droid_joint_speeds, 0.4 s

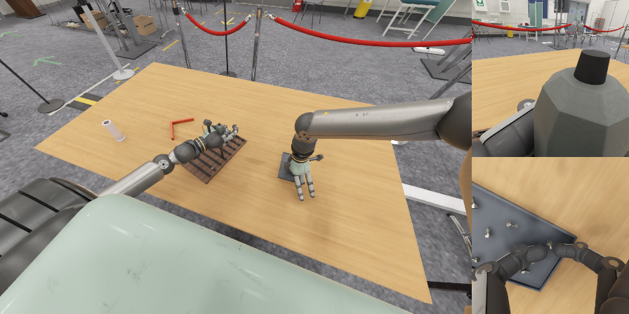R joints 100 9 -129 90 -61 8 -45, 519 -103 5, 0 -15 -99, -82 -57 9, 5, tips 0 -12 129, 23 102 129, 0 11 130, -23 103 129. L joints -12 44 -11 118 -6 2 128, 574 200 162, 84 -54 -1, -54 -84 -2, 0, tips 0 -1 138, 23 33 50, 0 17 77, -23 33 50. Torso joints 680. Base. Head 20 55. Camera 120 25 636, 54 20 -82, 35 -94 0

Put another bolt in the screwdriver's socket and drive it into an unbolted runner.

[0.00, 0.00, 0.00, 0.00, 0.00, 0.00, 0.00, 1.00, 0.000, 0.009, -0.001, 0.000, 0.000, 0.000, 0.000, -0.009, 0.000, 0.000, 0.000, 0.000, -0.01, 0.01, 0.02, 0.02, 0.00, -0.02, 0.03, 1.00, 0.000, 0.000, 0.000, 0.000, 0.000, 0.000, 0.000, 0.000, 0.000, 0.000, 0.000, 0.000, 0.000, 0.000, 0.000, 0.000, 0.00, 0.00]
